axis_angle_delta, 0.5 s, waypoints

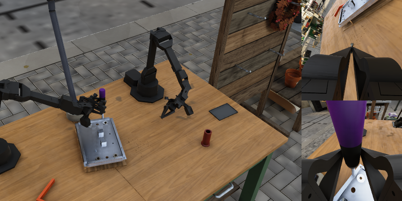R 160 77 937, -31 87 -37, 94 34 0, 31. L 386 306 877, 11 -86 -50, -70 29 -65, 2. Camera 1455 -764 2194, -58 52 -63, 63 77 7

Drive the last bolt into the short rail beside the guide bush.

right position: 0.0 0.0 -0.1; gripper: 2.1
left position: -1.0 -7.1 0.7; rotation: -0.48 0.86 -0.14 19.4; gripper: 0.0
